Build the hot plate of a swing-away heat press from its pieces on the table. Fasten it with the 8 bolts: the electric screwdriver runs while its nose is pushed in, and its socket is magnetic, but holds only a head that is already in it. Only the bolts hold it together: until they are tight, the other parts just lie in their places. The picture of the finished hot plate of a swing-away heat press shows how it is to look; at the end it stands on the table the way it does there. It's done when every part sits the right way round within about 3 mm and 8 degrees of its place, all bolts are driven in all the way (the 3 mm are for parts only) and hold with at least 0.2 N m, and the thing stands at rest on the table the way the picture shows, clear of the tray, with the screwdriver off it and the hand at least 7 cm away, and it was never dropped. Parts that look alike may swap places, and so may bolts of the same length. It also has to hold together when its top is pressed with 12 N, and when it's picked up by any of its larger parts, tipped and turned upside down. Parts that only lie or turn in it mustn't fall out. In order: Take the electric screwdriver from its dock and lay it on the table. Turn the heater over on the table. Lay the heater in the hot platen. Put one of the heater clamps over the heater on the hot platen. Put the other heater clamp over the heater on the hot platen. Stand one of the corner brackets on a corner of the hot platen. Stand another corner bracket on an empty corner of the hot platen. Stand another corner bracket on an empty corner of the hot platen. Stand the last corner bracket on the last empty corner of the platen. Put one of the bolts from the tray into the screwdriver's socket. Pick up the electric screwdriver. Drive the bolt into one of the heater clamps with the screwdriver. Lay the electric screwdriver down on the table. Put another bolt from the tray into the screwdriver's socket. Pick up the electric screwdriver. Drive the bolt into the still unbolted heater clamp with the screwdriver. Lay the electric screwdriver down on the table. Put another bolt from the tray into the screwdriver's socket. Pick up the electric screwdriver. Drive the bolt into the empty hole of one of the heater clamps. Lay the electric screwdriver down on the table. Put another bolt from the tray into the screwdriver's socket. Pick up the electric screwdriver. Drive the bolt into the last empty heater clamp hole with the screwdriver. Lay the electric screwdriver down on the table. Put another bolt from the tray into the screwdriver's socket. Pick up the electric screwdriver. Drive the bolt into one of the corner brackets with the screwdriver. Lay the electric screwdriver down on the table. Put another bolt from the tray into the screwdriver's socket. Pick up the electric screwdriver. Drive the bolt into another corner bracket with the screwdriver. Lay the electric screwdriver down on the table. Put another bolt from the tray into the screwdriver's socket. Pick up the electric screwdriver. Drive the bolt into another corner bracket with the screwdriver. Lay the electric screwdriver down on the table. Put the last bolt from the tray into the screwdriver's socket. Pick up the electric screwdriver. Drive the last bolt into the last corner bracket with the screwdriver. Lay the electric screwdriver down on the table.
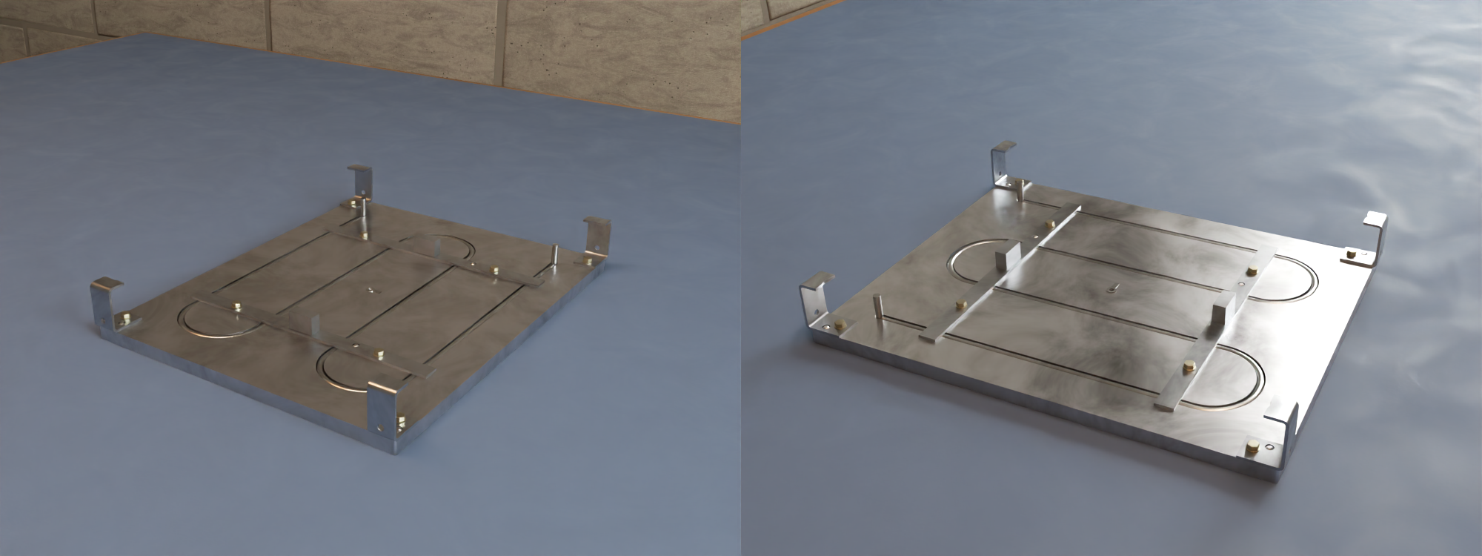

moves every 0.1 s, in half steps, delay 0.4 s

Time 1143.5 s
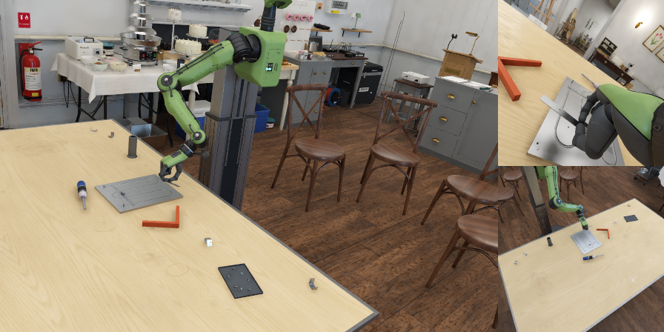C524 R447711660485598490418482446000t519536606i520553608m506545562r490543555e433628724

B490500500
hold
R504500499
hold
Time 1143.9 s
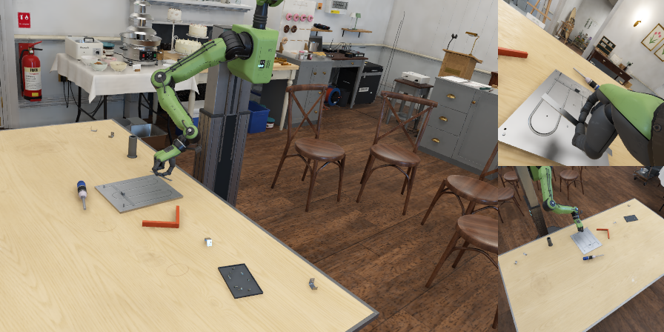C524 R439711670485598490418482446000t519536606i520553608m506545562r490543555e425628734

hold
hold
hold
hold
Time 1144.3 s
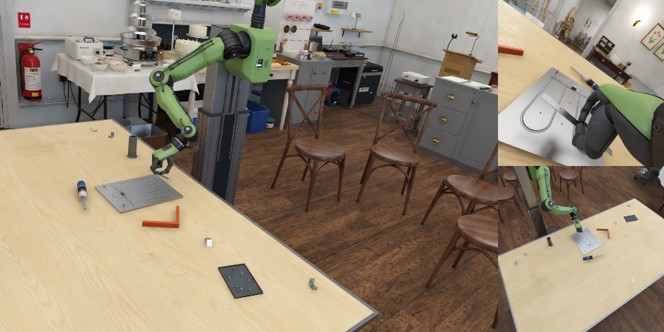C524 R437711672485598491418482446000t519536606i520553608m506545562r490543555e423628736

hold
hold
R498500502
R500500500
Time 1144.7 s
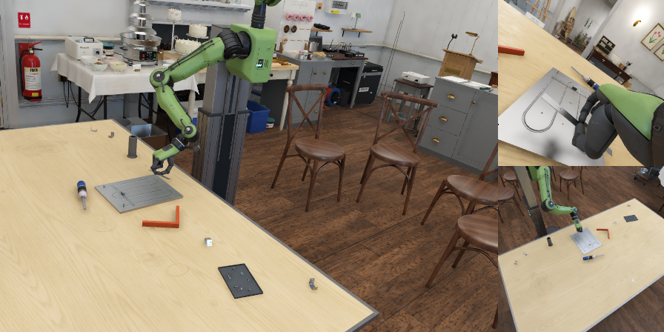C524 R438711672485598491418482446000t519536606i520553608m506545562r490543555e423628735

hold
Ri500493495
hold
hold
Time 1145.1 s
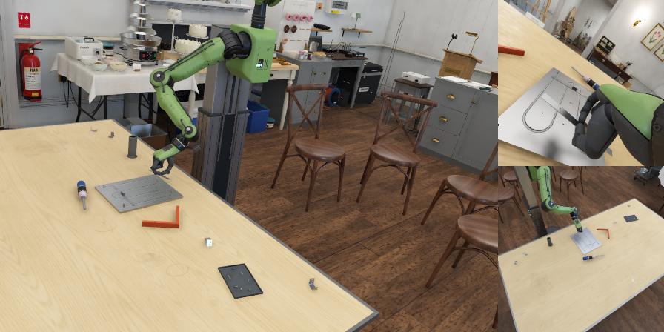C524 R438711672485598491418482446000t519536606i520553608m506545562r490543555e423628735

hold
hold
hold
Ri501493496
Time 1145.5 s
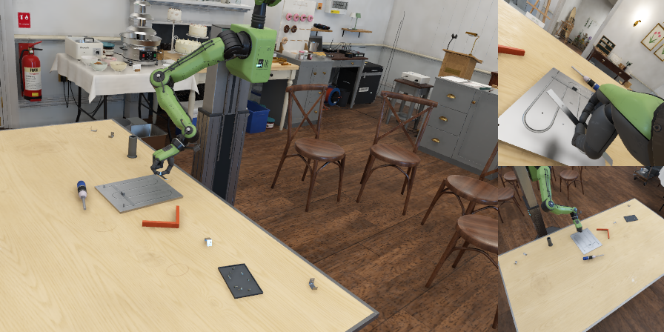C524 R438711672485598491418482446000t519535606i519553608m506545562r490543555e423628735

Rt499506498
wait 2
Rt500507497
hold
Rt500506497
